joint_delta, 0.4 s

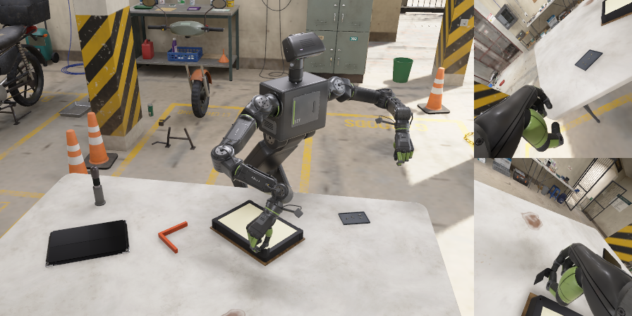R joints 50 62 -57 82 31 -92 103, 490 -550 82, 3 -10 -100, 9 -99 10, 0, tips 19 41 106, 19 54 107, 7 45 63, -10 43 56, -22 42 51. L joints 36 69 -37 119 75 -62 0, 433 259 152, 0 0 -100, -77 64 0, 17, tips 17 -24 107, 17 -69 107, 6 -44 74, -10 -40 66, -21 -39 60. Torso joints 401. Base. Camera 1511 -1340 1147, -73 50 -47, 57 82 -1

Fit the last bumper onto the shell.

R494495498495495506506500t501504498i500496497m500500500r500500500l500500500 L500500500500500500500499t500500500i500501500m500500500r500499499l500500499 B500500500
